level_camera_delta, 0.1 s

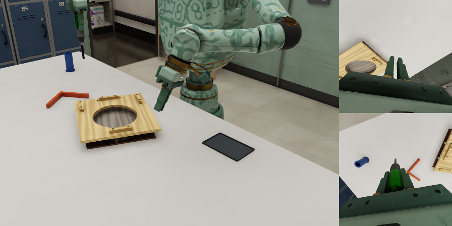R -394 372 1539, 1 100 0, 61 0 -79, 30. L -29 458 926, -40 91 -16, -34 -30 -89, 9. Base. Camera 1402, 0 46 89, 100 0 0

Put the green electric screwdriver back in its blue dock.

R470495542501513500485 L500500500500500500501 B500500500
